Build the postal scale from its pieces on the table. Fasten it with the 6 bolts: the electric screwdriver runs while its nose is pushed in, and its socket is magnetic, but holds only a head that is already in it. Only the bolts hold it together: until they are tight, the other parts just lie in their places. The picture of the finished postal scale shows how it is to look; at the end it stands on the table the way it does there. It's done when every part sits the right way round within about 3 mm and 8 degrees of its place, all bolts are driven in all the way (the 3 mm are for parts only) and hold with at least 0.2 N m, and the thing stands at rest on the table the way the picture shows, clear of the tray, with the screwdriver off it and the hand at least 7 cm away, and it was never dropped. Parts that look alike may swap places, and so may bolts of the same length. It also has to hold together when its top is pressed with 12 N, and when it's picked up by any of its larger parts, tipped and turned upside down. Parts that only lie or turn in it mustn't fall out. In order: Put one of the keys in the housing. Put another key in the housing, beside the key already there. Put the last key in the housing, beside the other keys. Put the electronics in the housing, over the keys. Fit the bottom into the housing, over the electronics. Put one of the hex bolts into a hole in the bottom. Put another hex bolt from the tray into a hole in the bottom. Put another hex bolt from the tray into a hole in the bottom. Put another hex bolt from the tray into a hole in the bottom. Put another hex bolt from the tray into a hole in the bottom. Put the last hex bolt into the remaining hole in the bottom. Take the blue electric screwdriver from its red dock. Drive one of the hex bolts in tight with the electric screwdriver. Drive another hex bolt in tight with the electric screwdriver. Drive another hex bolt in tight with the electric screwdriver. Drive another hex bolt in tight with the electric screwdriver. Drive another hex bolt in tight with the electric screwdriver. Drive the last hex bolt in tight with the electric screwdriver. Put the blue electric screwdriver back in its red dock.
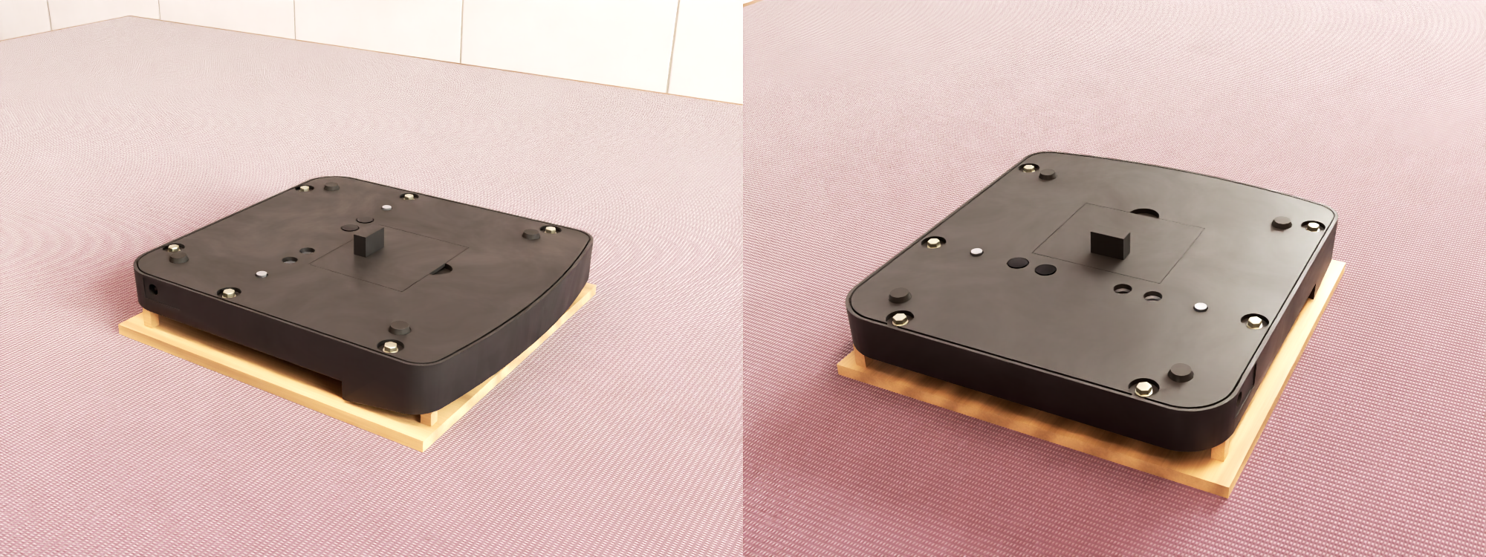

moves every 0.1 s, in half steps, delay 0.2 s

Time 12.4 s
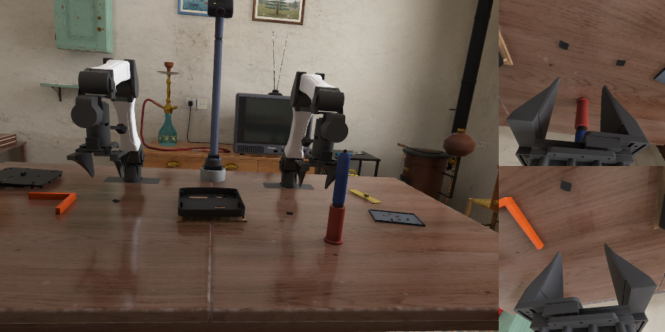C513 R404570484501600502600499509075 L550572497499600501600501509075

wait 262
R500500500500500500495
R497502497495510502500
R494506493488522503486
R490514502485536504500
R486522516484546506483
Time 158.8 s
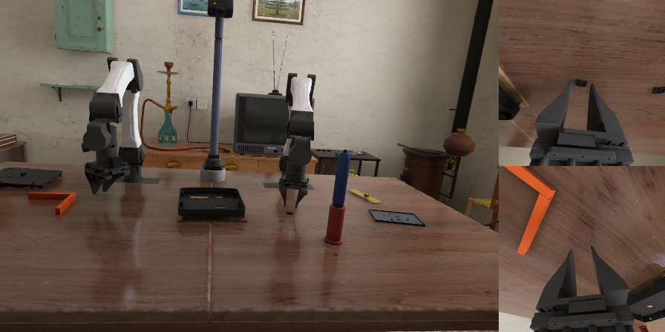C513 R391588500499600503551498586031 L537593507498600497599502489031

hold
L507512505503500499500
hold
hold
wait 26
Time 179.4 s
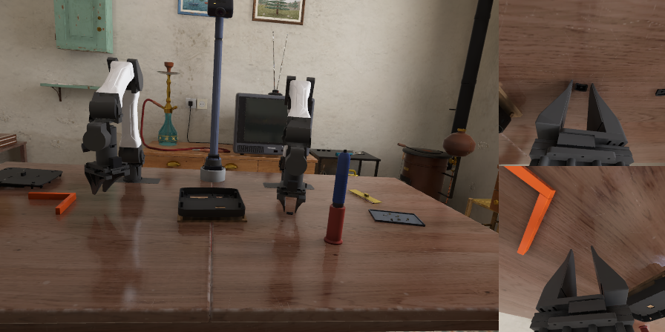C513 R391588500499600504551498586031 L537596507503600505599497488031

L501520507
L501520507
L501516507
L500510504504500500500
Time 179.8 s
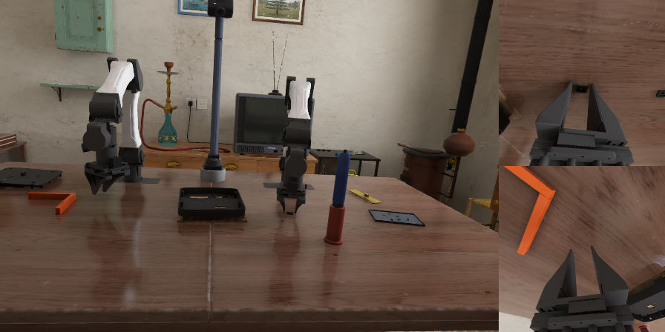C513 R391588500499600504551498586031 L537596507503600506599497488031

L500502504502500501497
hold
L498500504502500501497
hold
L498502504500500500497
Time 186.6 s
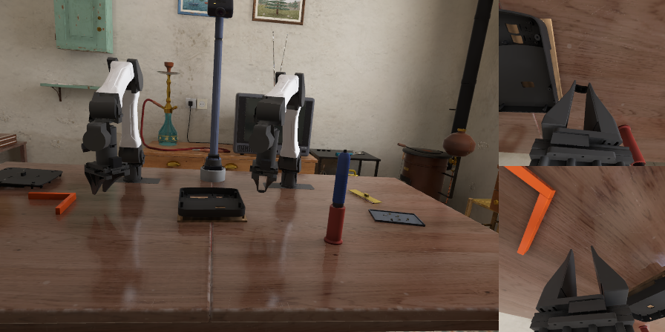C513 R391588500499600504551497586031 L509580511500599510600500501021

L362526544
L382540549510484498500
L406548548510488498500
L435550539510490498500
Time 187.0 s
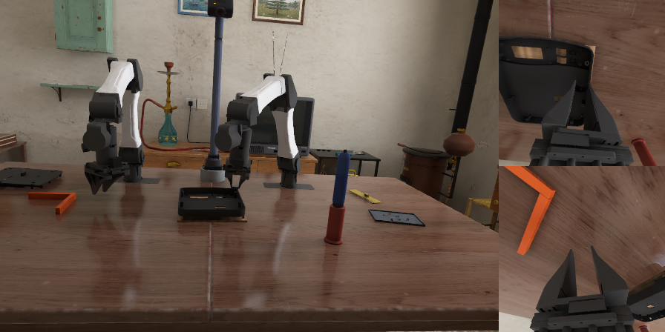C513 R391588500499600504551497586031 L490583518500599514600499506021

L458548530508492497500
L479544523508494497500
L492538518
L496530514506496496500
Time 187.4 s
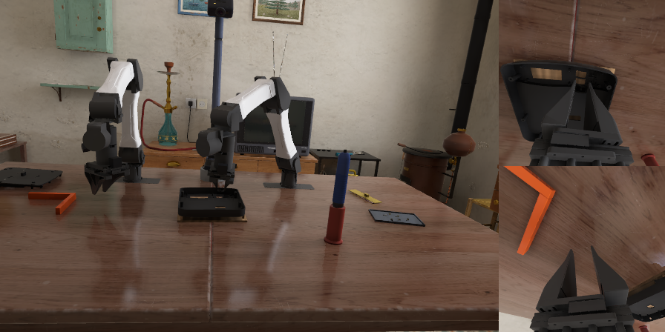C513 R391588500499600504551497586031 L482588523501599517600498508021

hold
hold
hold
hold
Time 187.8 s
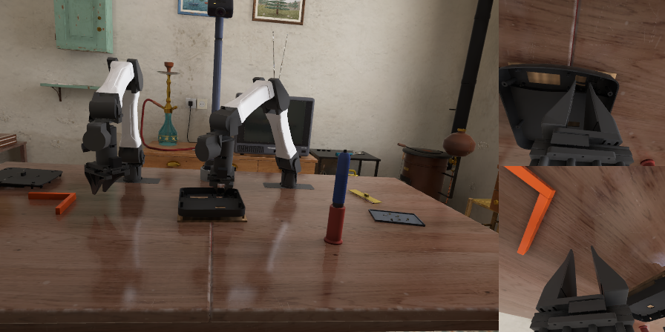C513 R391588500499600504551497586031 L482590524501598518599497510021

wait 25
L499514508
L498506504500500500500
L499496497495500502500
L498494495490500502500
L497494492
L496494494488500501500
L497496497488500501500
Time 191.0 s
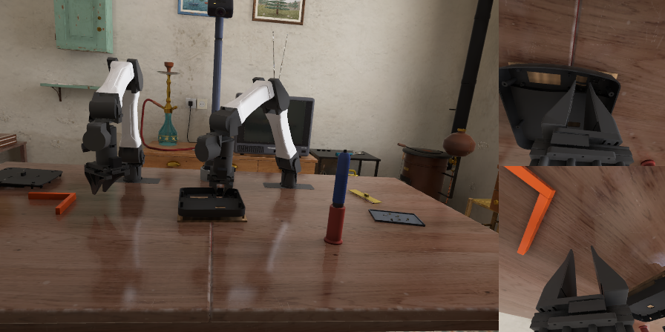C513 R391588500499600504551497586031 L482590524501599517599497510021

L497496501
L498496504491502500500
L499500502496502500500
L498502499500502500500
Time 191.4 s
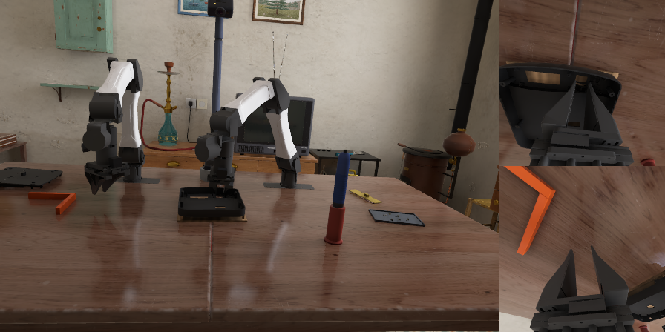C513 R391588500499600504551497586031 L482591523501599514600497509021

L501504498504502502500
L502506496
L502506496506500501500
L499508497
L500510496508500501500
L501510494
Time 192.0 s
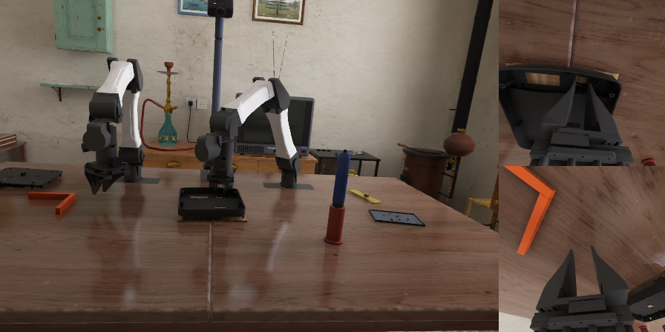C513 R391588500499600504551497586031 L482591523501599515600497509021

L501510494508500501500
L499508493
hold
hold
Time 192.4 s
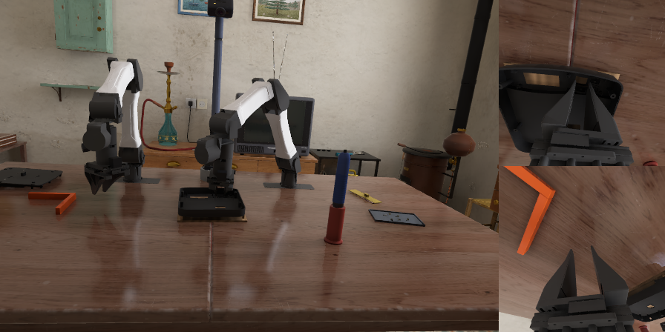C513 R391588500499600504551497586031 L483592523501599517600497509021

hold
hold
hold
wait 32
L499504497
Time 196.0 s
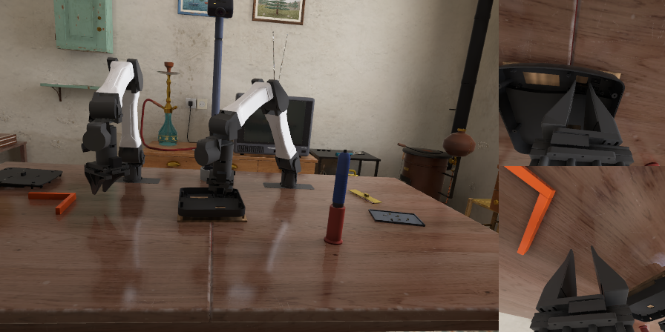C513 R391588500499600504551497586031 L482592523501598518600497509021

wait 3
L499500497502500501500
L498496499499500502514
L498496499499500502504
L498496499499500502497
L498496499499500502497
L500496500500500500497
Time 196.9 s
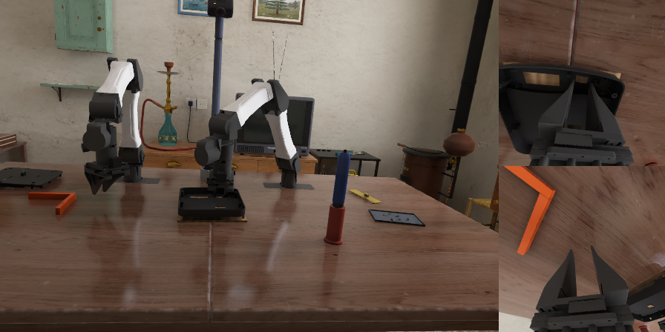C513 R391588500499600504551497586031 L482592523501598517600497509032

hold
L500496500500500500497
hold
hold
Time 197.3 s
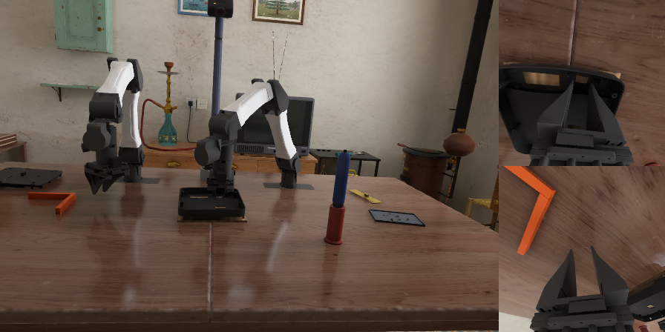C513 R391588500499600504551497586031 L482592523501598517600497509026

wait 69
L500490504
L499478513
L504476511503502499500
L512480503504502495500
L512480488
L507478470
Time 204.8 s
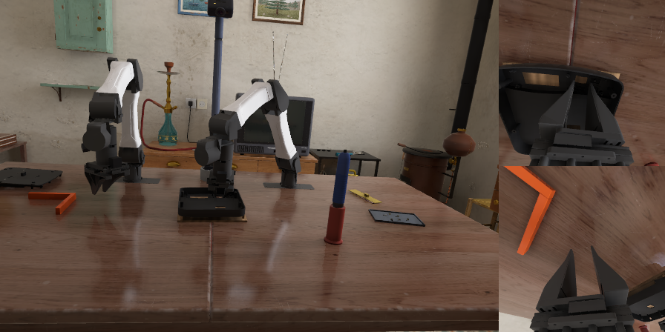C513 R391588500499600504551497586031 L483592524502598519600496509025

L503482460497502501500
L504492460498500499500
L508502471501500498500
hold
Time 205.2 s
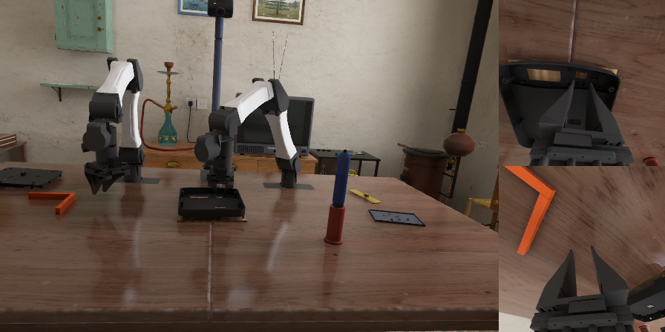C513 R391588500499600504551497586031 L482588520501599517600498509025

hold
hold
hold
hold
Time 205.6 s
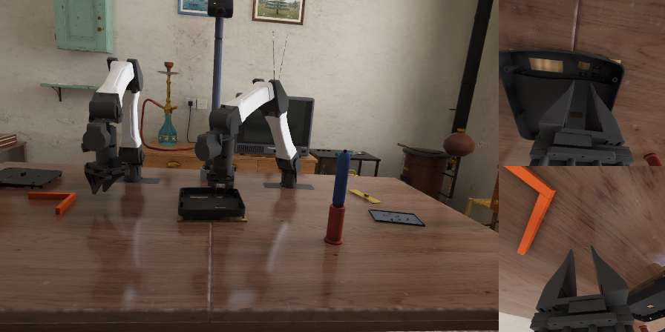C513 R391588500499600504551497586031 L483588518501598518600497509025

hold
hold
hold
hold
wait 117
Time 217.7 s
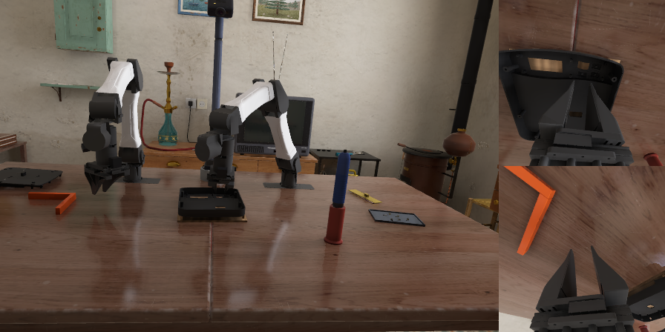C513 R391588500499600504551497586031 L483588518501598517600497509025

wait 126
L509490495498502499500
L516470494495506502500
L533460490492508503500
L555456485489510504500
L586450479488508503500
L616450479486506502500
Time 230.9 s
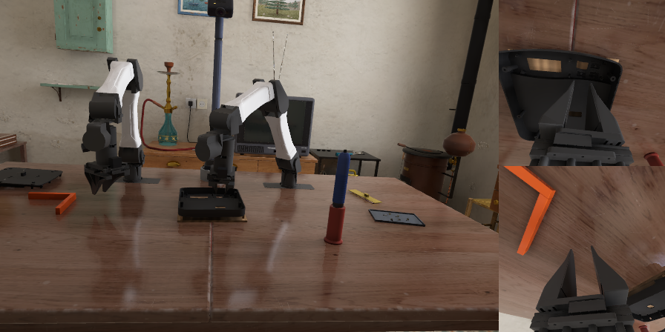C513 R391588500499600504551497586031 L484587517501598517600498507025

L638458480487504501500
L649464480486504498505
L650474477486504498500
L650484472485504495500
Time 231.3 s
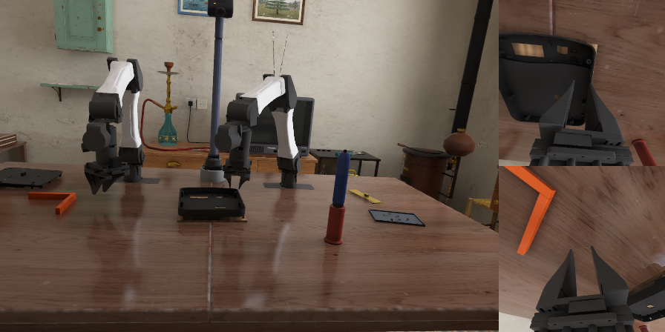C513 R391588500499600504551497586031 L499581514499599512600500508026

L651494471485504495500
L653500471485504494500
L655502477485504494500
L654500478484504491500
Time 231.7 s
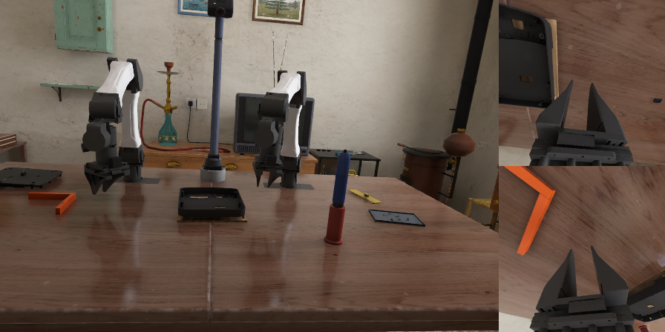C513 R391588500499600504551497586031 L521579510500600507599499512030

L651506475485504489500
L650514468488504488500
L650524463488502488500
L650534462490500487500
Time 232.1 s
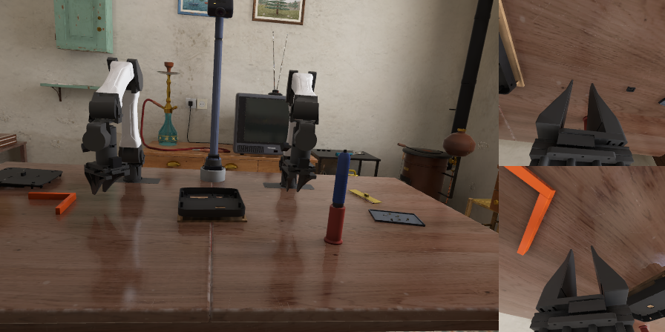C513 R391588500499600504551497586031 L546580507503600502599496516030

L639544463492498488500
L624550463493496490500
L596554475497498492500
L568556491500498496500
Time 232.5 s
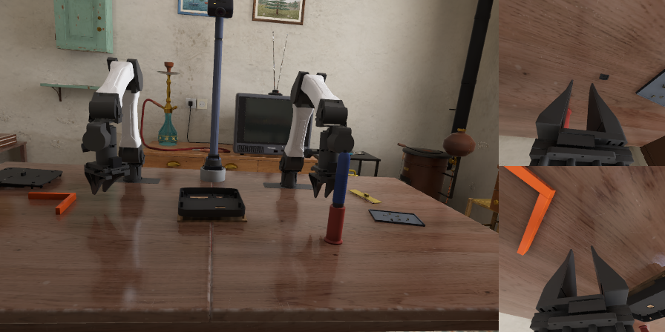C513 R391588500499600504551497586031 L563584504507600500598493520030

L539552500503502497500
L519544506506502501500
L508536512
hold
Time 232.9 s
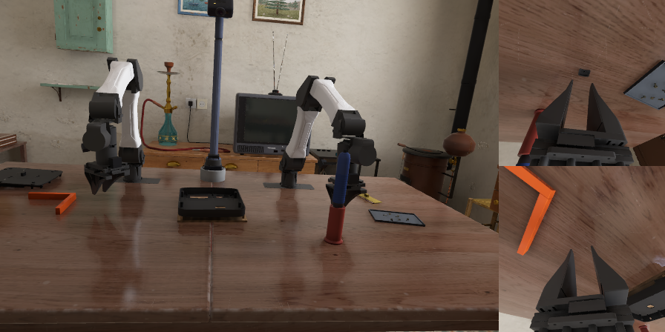C513 R391588500499600504551497586031 L573590502509600499597491523030

hold
L506516507
hold
hold
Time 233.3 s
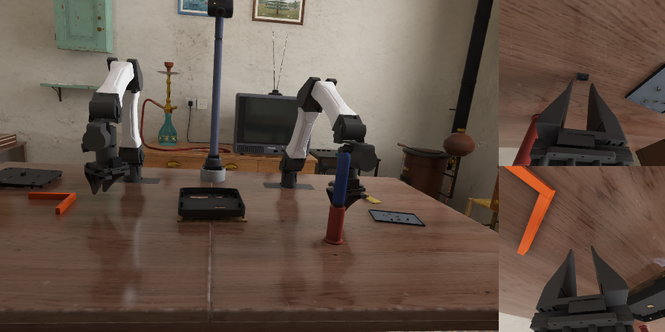C513 R391588500499600504551497586031 L573592503509600500597492522030

hold
hold
hold
L505516509504500500500
hold
hold
hold
L504514506
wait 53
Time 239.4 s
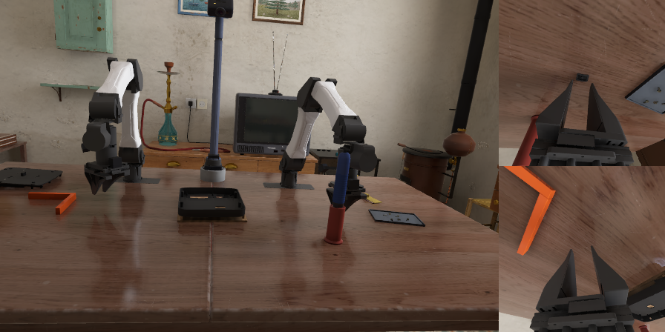C513 R391588500499600504551497586031 L573592503509600501597491522030

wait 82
L503510503504500502500
L499508502506502507500
L498512499507502510500
L502516496508500512500
L503516493508500512500
L504516495506500511500
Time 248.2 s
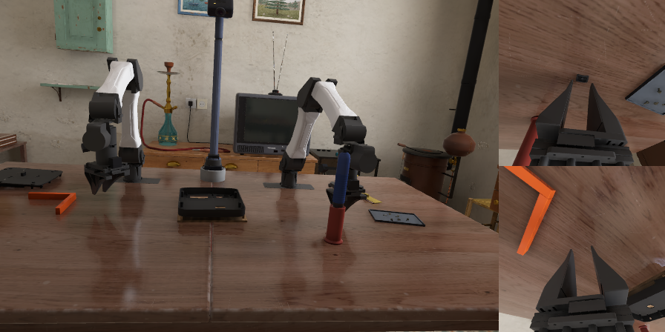C513 R391588500499600504551497586031 L573593503507600502597493522030

L503514497507500510500
L502512501
L502510501506500507500
L503510499504500506500
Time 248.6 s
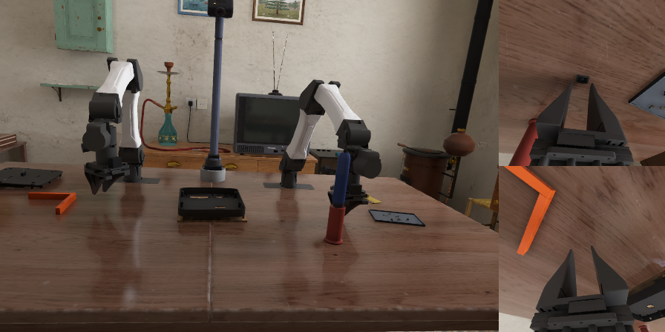C513 R391588500499600504551497586031 L573595502503600505597496522030

hold
L503508497502500505500
L503506497
hold
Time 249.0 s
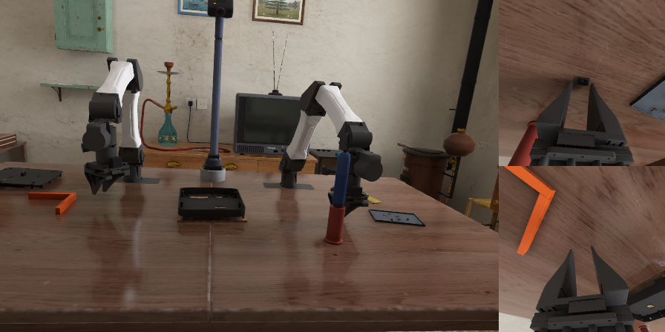C513 R391588500499600504551497586031 L573596502502600506598497522030

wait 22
L502510501503500503500
L500516504505500502500
L498520505
L498524505
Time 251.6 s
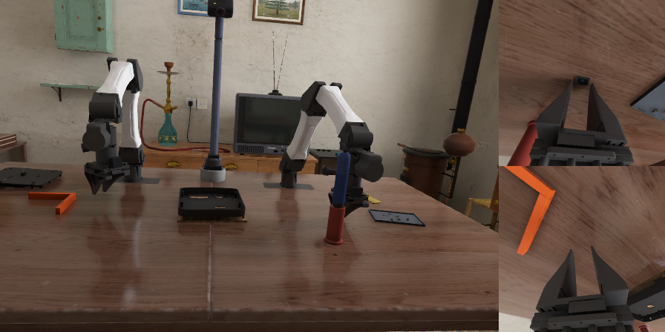C513 R391588500499600504551497586031 L573596502501600506598498522030

L498522505505500502500
hold
L498516504504500502500
L499506502502500501497
L499502502
hold
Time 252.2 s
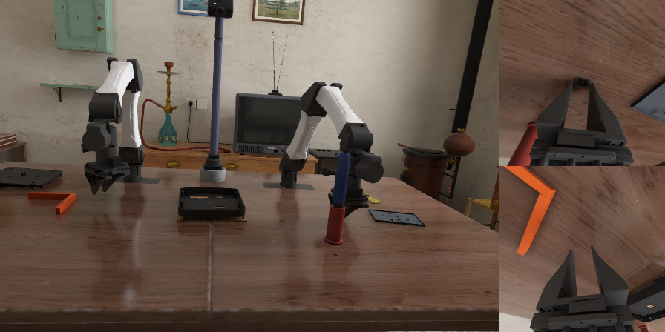C513 R391588500499600504551497586031 L573596502501600507598498522030

L500502500500500500497
hold
L500502500500500500497
hold
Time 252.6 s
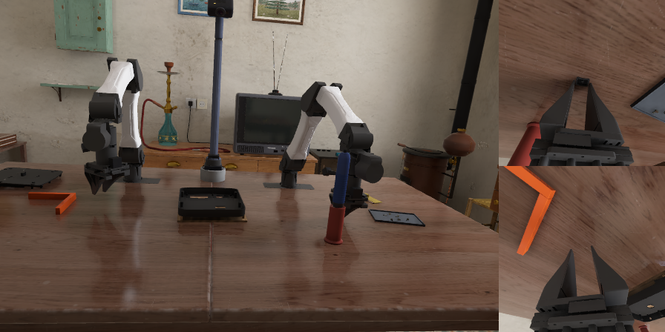C513 R391588500499600504551497586031 L573596502501600507598497522024

L499502502500500500497
hold
hold
L501502503500500500496
L501502503502500501509
hold
hold
hold
hold
hold
L500502500
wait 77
L499494502
L498472505501498503500
L490452509501496503500
L483434508499496502500
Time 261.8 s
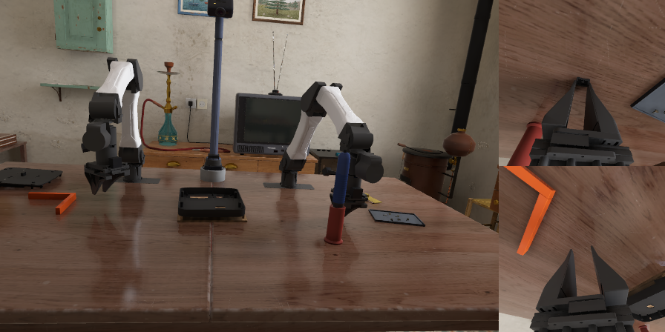C513 R391588500499600504551497586031 L573596503501600508598498522021

L469422510497494501500
L455416524496492500500
L433418534497492503500
L408430540
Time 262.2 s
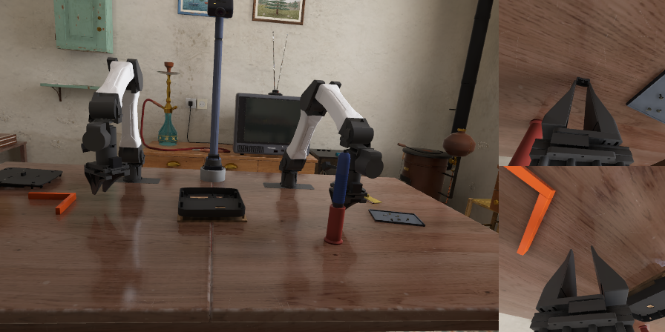C513 R391588500499600504551497586031 L571590505500600508597498523021

L387448544504494506500
L369466538
L361480524510496507500
L355488512511496505500
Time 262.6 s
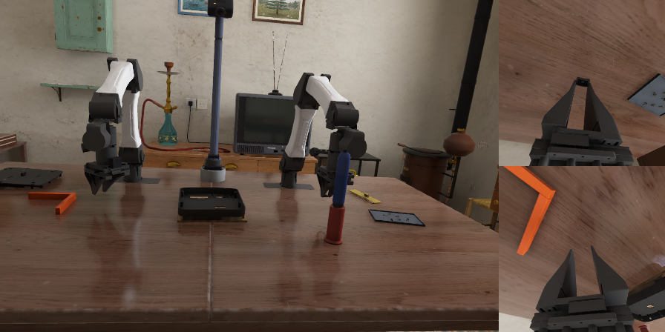C513 R391588500499600504551497586031 L558581509500600507597499523021

L353492507509494504500
L351494511509494504500
L351492515510494502500
L355492521
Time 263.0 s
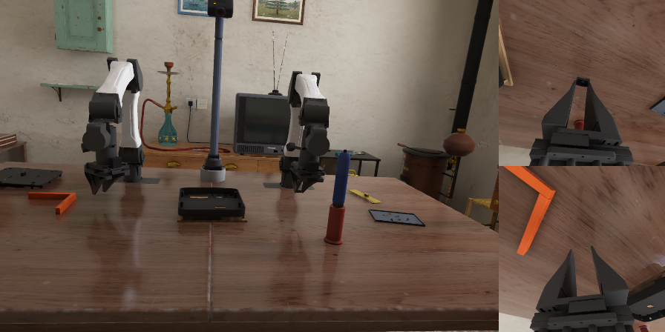C513 R391588500499600504551497586031 L537580510499599511598499519021

L357494531511494500500
L360496545512494499500
L364496551512494499500
L368496555510496498500
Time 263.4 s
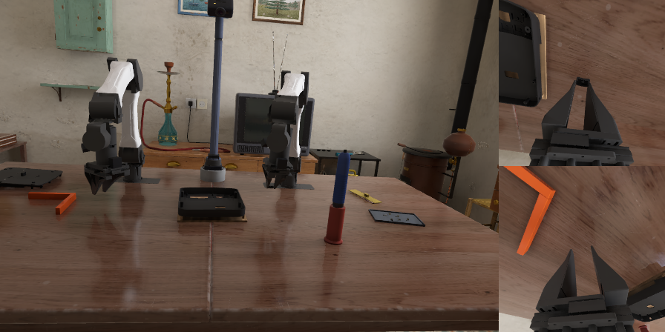C513 R391588500499600504551497586031 L517579514499599513599499516021

L373500549507496499500
L372510533504498500500
L375526515502500501500
L384544499501500503500
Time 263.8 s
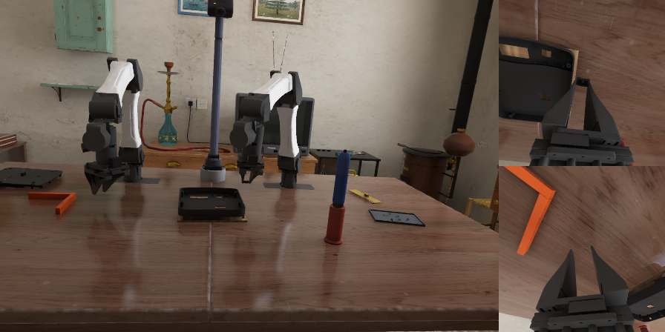C513 R391588500499600504551497586031 L496578522501599516599497512021

L407558494502500501500
L437566498504498500500
L462560503505498498500
L480548506505498498500
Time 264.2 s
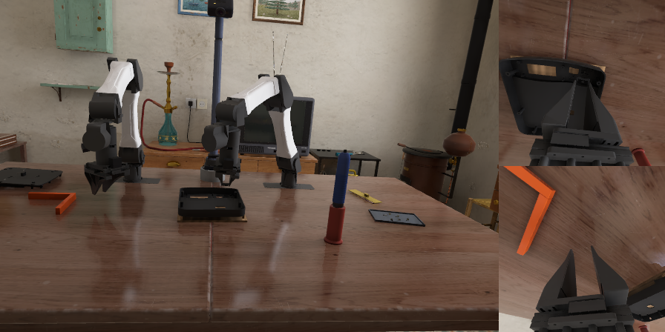C513 R391588500499600504551497586031 L484585523502599517599496510021

L488534508505498498500
hold
hold
hold
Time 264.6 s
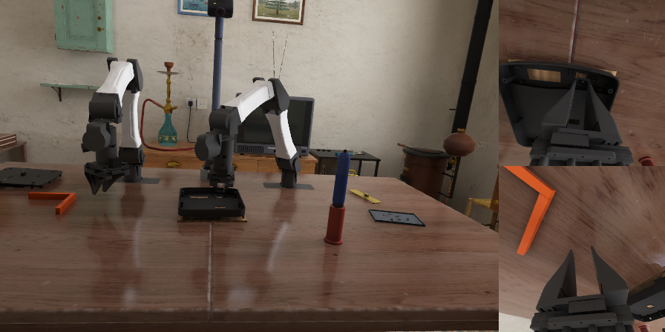C513 R391588500499600504551497586031 L482589523502598518599496511021

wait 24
L499516508503500497500
L502522505499500493500
L503526503496500489500
L497528507498502490500
L493526510
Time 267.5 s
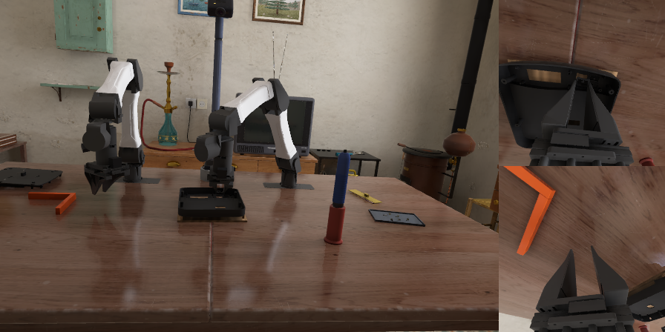C513 R391588500499600504551497586031 L482590523503599517599495511021

L496526505503502497500
L502524501504500500500
L508522497506498501500
L509522500508498501500
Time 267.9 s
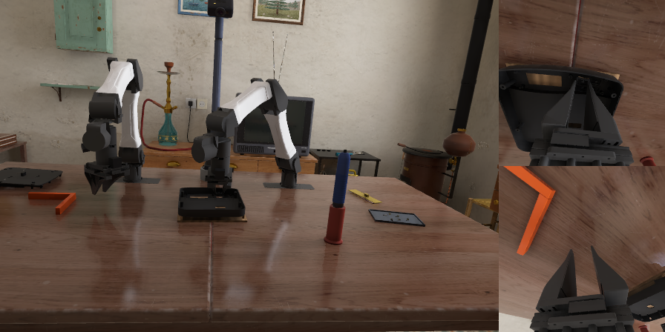C513 R391588500499600504551497586031 L481591523504599516599494510021

hold
L508520501508498501500
L507520503
L507518505508500501500
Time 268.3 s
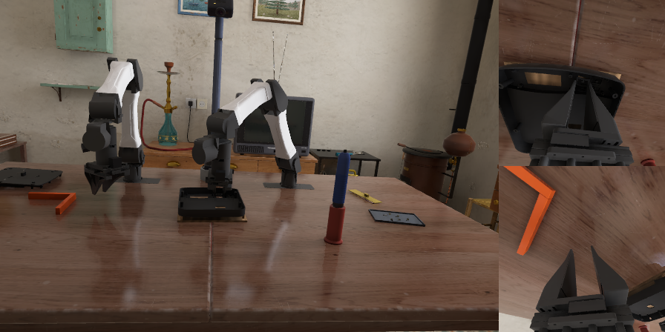C513 R391588500499600504551497586031 L482592523504599517599495511021

hold
hold
hold
hold
